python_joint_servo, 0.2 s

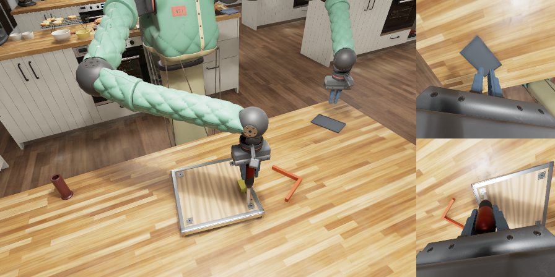R joints 77 25 -91 78 -101 81 -116, 895 -63 196, 0 0 -100, -18 -98 0, 32. L joints 59 80 -83 111 75 -69 4, 605 549 148, 0 1 -100, -49 -87 0, 12. Torso joints 823. Base. Camera 1390 -357 821, -74 24 -63, 36 93 -7
right.servo_j([1.339, 0.442, -1.585, 1.359, -1.763, 1.408, -2.030])
right.gripper.move(0.032)
left.servo_j([1.023, 1.391, -1.452, 1.929, 1.312, -1.212, 0.067])
left.gripper.move(0.012)
torso.move(0.823)
base.move(0.000, 0.000, 0.000)

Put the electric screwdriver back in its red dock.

right.servo_j([1.355, 0.446, -1.578, 1.372, -1.753, 1.425, -2.025])
right.gripper.move(0.000)
